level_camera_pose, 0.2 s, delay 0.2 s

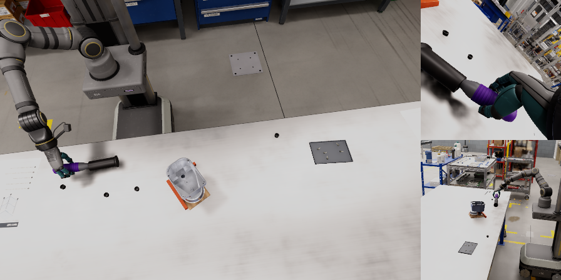R -567 815 310, 8 100 2, 20 0 -98, 28, tips 12 18 104, 17 59 106, 3 58 105. Base. Camera 870, -4 89 46, 100 4 0
R358704327508600502520500402028t500500500i500500500m500500500 B500500500

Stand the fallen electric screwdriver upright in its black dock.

R362696328493600499520500402013t505527491i500481494m501491497
